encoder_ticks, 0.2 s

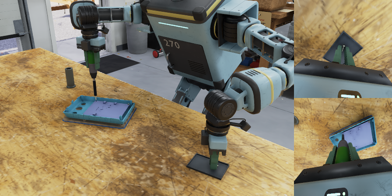R joints 120 35 -80 102 92 -99 47, 507 -149 194, 1 0 -100, -34 94 0, 34. L joints 105 68 -91 91 -96 75 152, 500 461 15, 0 0 -100, 78 62 0, 11. Torso joints 371. Base. Camera 1156 832 597, -63 -64 -44, -71 71 -1
3413,2443,1136,3204,3096,917,2584,34,3244,2826,1009,3082,961,2904,3772,11,371,0,0,2048

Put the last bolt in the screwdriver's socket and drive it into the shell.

3414,2443,1136,3204,3097,916,2585,24,3244,2826,1009,3082,961,2904,3772,0,371,0,0,2048
